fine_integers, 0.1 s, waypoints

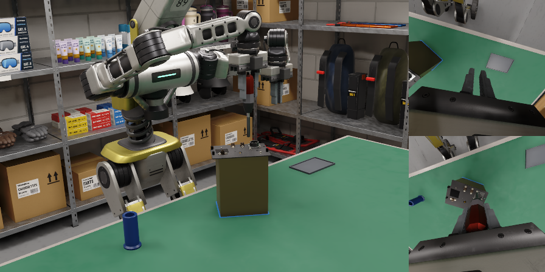R 416 69 1107, 0 -1 -100, 8 100 -1, 33. L 329 299 1033, 0 0 -100, 0 100 0, 13. Base. Camera 1395 -954 1420, -72 62 -30, 66 75 -4
41620,6949,110675,1319,31378,-92,3271,32914,29862,103317,-55,31413,-57,1337,0,0,0

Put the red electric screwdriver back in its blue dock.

41644,6890,111279,1086,31383,-98,2286,32849,29892,103321,-54,31416,-55,1337,-59,3,1
